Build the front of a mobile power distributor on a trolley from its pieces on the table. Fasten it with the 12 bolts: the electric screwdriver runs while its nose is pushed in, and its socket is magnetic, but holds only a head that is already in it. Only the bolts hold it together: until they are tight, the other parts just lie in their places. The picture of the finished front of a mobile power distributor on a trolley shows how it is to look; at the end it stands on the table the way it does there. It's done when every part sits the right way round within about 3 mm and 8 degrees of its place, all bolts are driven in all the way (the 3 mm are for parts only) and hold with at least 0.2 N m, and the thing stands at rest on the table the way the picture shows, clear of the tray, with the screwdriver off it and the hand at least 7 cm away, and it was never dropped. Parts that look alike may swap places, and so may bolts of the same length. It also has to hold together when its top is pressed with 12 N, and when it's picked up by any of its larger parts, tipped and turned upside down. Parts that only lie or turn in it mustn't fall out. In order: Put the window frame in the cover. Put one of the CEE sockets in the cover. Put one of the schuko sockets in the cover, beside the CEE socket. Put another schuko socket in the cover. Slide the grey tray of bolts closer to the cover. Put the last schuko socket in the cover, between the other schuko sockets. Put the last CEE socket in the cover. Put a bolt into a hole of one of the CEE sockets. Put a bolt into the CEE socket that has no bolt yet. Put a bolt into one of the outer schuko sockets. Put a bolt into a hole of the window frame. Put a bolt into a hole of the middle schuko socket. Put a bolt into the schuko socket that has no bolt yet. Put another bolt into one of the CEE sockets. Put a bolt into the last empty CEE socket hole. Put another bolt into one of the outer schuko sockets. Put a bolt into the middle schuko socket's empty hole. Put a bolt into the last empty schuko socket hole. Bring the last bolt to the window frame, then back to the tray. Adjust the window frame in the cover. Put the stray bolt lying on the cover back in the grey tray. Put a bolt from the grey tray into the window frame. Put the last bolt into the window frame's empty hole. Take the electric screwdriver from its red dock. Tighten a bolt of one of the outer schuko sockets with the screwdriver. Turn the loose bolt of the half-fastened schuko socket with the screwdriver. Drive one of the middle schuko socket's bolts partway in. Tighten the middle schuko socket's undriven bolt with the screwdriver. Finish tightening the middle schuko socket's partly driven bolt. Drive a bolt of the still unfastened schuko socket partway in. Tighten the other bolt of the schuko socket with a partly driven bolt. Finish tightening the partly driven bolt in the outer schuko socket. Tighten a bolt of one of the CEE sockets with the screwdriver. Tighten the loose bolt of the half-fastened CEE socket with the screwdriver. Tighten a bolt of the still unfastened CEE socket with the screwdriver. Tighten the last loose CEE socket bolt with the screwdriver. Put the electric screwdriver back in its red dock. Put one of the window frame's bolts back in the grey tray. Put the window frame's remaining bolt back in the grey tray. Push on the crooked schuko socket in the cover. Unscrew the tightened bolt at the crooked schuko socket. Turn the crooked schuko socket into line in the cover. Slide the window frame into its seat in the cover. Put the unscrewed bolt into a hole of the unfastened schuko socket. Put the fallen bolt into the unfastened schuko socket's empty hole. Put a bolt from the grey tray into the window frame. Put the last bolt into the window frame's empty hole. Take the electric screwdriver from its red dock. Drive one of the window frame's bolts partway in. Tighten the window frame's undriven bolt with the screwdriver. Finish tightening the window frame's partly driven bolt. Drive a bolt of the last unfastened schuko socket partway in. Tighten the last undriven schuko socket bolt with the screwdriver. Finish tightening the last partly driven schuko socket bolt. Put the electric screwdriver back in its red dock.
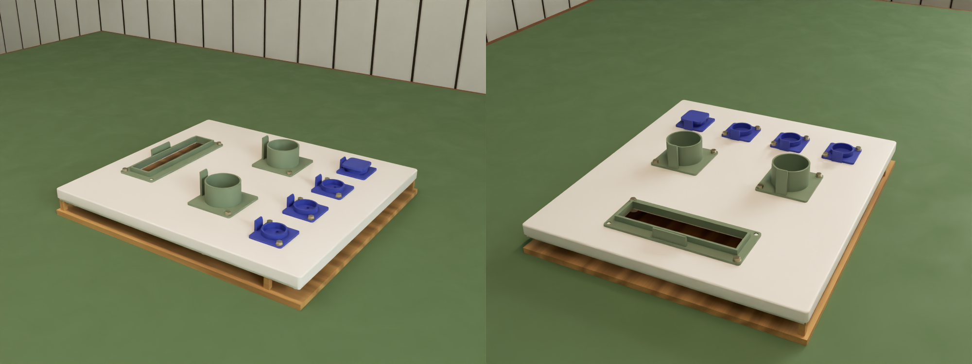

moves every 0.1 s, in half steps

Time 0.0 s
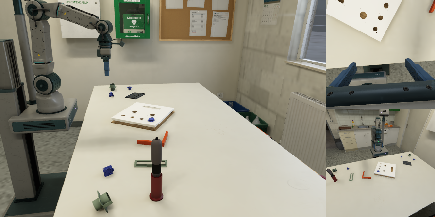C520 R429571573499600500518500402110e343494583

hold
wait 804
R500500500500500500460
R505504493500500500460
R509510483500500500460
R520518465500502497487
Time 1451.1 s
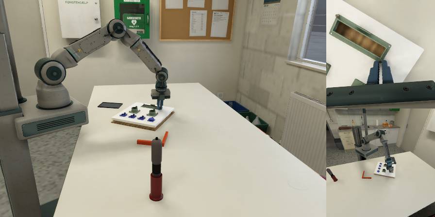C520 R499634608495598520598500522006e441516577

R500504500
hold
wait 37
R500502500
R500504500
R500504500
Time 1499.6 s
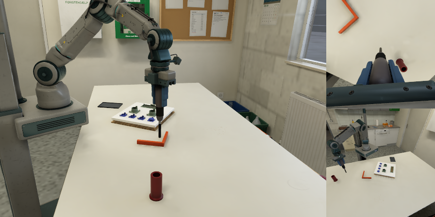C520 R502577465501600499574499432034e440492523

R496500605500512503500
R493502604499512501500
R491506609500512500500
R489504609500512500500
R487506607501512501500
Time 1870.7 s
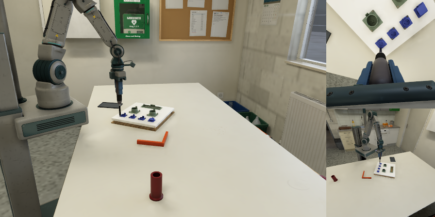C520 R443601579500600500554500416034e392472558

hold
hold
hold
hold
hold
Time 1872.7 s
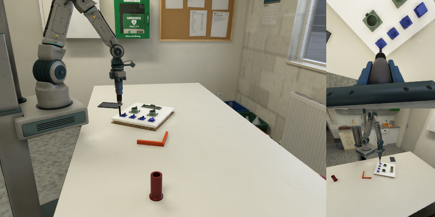C520 R443601579500600500554500416034e392472558

hold
hold
hold
hold
hold
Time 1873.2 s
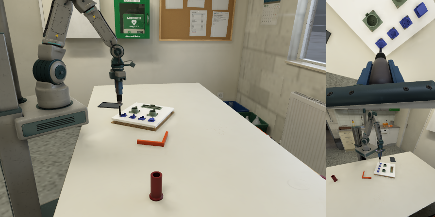C520 R443601579500600500554500416034e392472558

hold
hold
hold
hold
hold
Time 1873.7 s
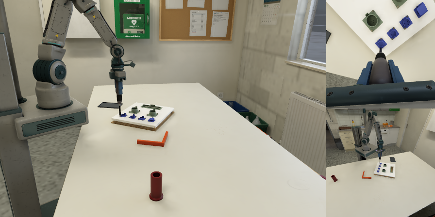C520 R443601579500600500554500416034e392472558

hold
hold
hold
hold
hold
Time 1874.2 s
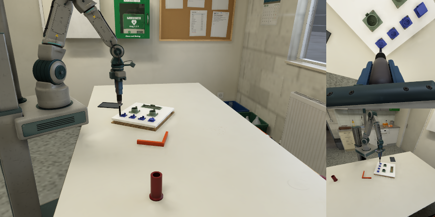C520 R443601579500600500554500416034e392472558

hold
hold
hold
hold
hold
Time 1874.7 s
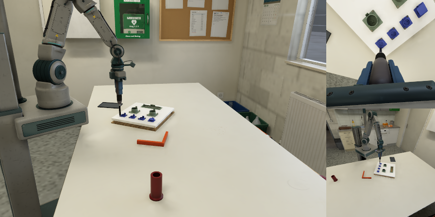C520 R443601579500600500554500416034e392472558

hold
hold
hold
hold
hold
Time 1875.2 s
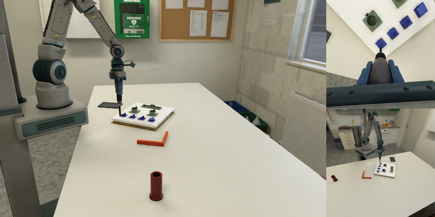C520 R443601579500600500554500416034e392472558

hold
R499502501
R499500501
hold
hold
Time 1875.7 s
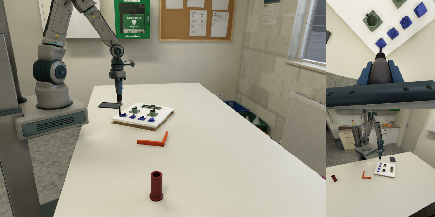C520 R442601579500600500554500416034e392472558

hold
hold
hold
hold
hold
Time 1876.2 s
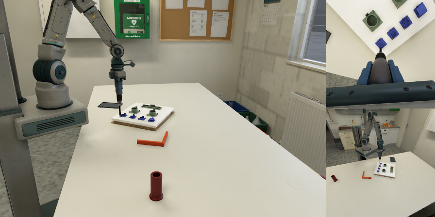C520 R442601579500600500554500416034e392472558

hold
hold
hold
hold
hold
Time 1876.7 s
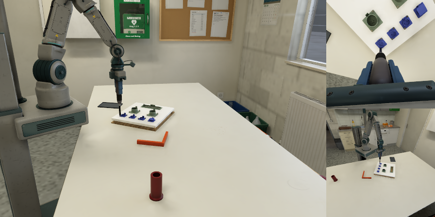C520 R442601579500600500554500416034e392472558

hold
hold
hold
hold
hold
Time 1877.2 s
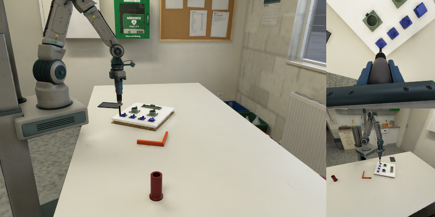C520 R442601579500600500554500416034e392472558

hold
hold
hold
R500502500500500500500
hold
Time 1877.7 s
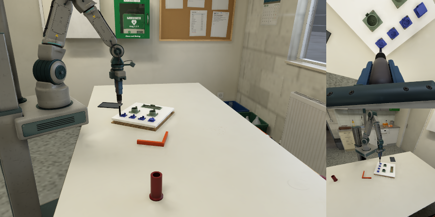C520 R442601579500600500554500416034e392472558

hold
hold
hold
hold
hold
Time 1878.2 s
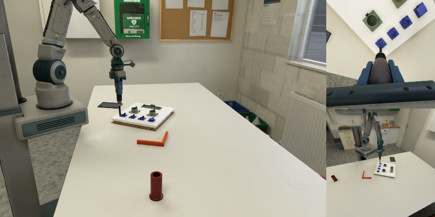C520 R442601579500600500554500416034e392472558

hold
hold
hold
hold
hold
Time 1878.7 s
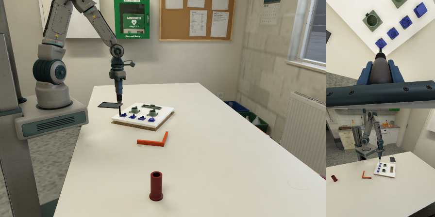C520 R442601579500600500554500416034e392472558

hold
hold
hold
hold
hold
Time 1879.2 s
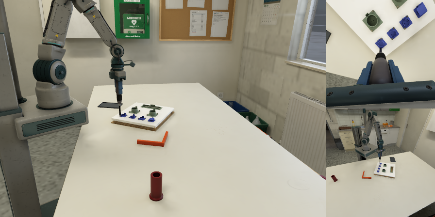C520 R442601579500600500554500416034e392472558

hold
hold
hold
hold
hold
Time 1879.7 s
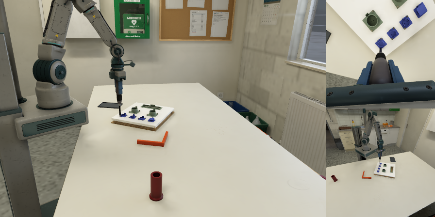C520 R442601579500600500554500416034e392472558

hold
hold
hold
hold
hold
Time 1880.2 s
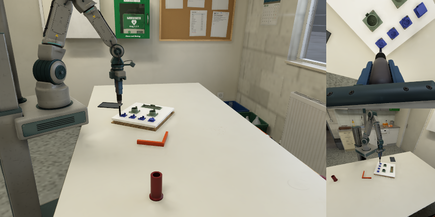C520 R442601579500600500554500416034e392472558

hold
R500504500
R500506500
hold
hold
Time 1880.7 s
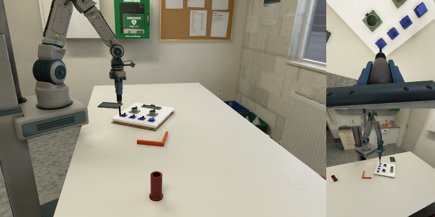C520 R442601579500600500554500416034e392473559

hold
hold
R499502499
hold
hold
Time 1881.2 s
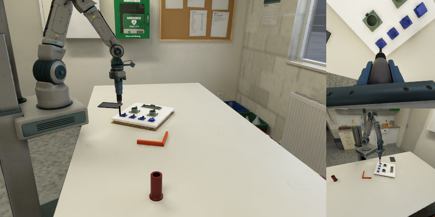C520 R442601579500600500554500416034e392472558

hold
R500502500
hold
hold
hold
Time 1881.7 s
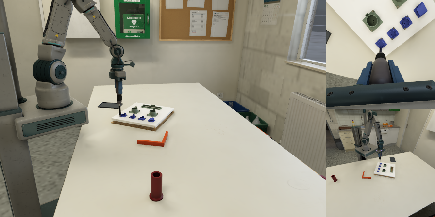C520 R442601579500600500554500416034e392472558

hold
hold
hold
hold
hold
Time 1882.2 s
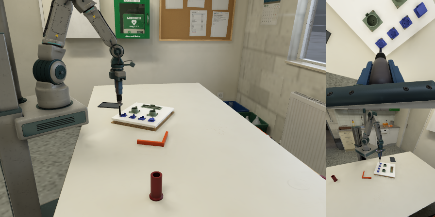C520 R442601579500600500554500416034e392472558

hold
hold
hold
hold
hold
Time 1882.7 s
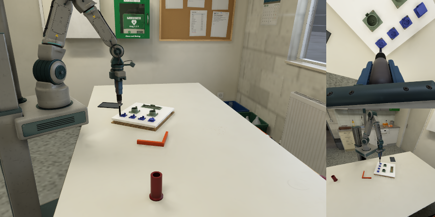C520 R442601579500600500554500416034e392472558

hold
hold
hold
hold
hold
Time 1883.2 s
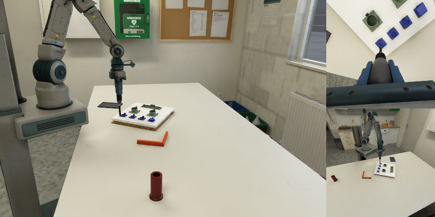C520 R442601579500600500554500416034e392472558

hold
hold
hold
hold
hold
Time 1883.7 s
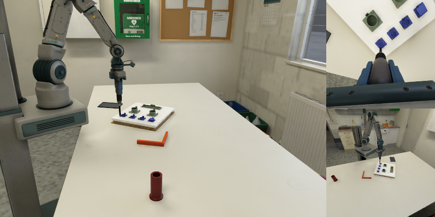C520 R442601579500600500554500416034e392472558

hold
hold
hold
hold
hold
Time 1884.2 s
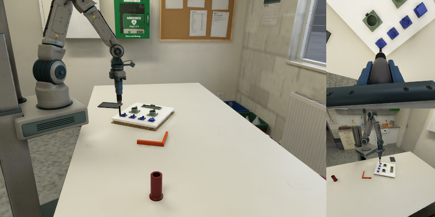C520 R442601579500600500554500416034e392472558

hold
hold
hold
hold
hold
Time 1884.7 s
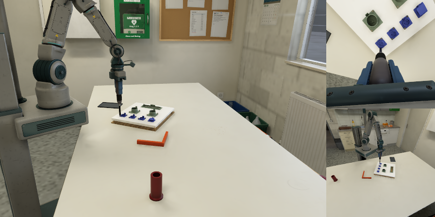C520 R442601579500600500554500416034e392472558

hold
hold
hold
hold
hold
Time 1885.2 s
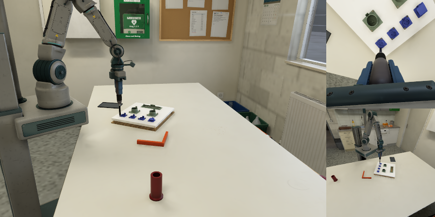C520 R442601579500600500554500416034e392472558

hold
hold
hold
hold
hold
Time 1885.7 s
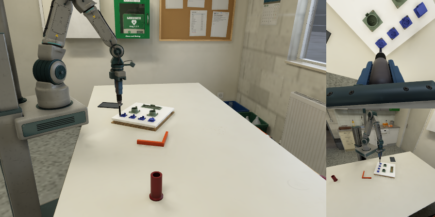C520 R442601579500600500554500416034e392472558

hold
hold
hold
hold
hold
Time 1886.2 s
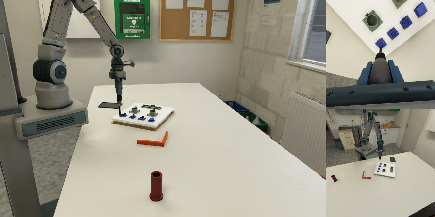C520 R442601579500600500554500416034e392472558

hold
hold
hold
hold
hold
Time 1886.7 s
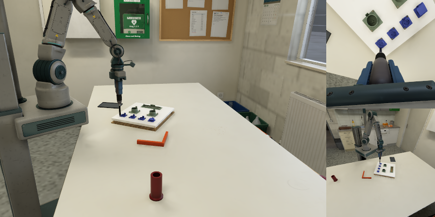C520 R442601579500600500554500416034e392472558

hold
hold
hold
hold
hold
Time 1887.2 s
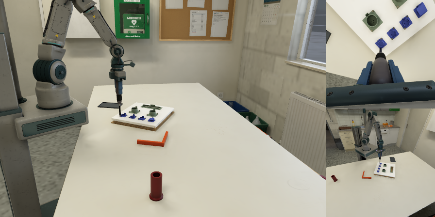C520 R442601579500600500554500416034e392472558

hold
hold
hold
hold
hold
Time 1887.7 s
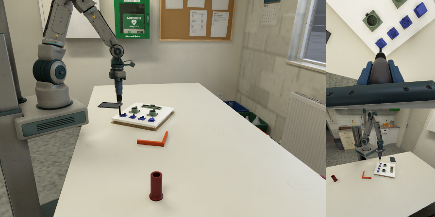C520 R442601579500600500554500416034e392472558

hold
hold
hold
hold
hold
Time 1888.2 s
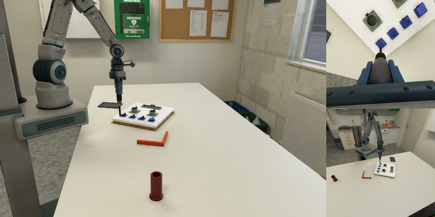C520 R442601579500600500554500416034e392472558

hold
hold
hold
hold
hold
